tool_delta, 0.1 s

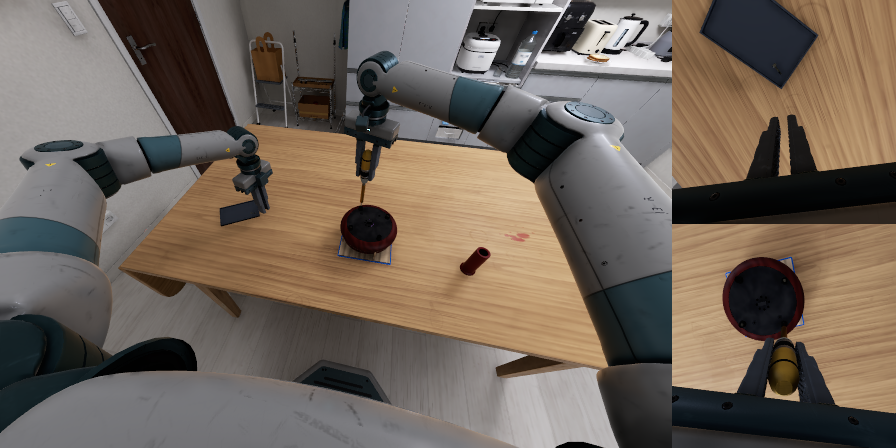R 88 428 537, 0 100 1, -85 -1 53, 29. L -265 610 564, 1 100 -6, 45 6 89, 12. Base. Camera 1437, 0 78 63, 100 0 0

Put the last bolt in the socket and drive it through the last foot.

R500500499500500500490 L532509506501523456500 B500500500
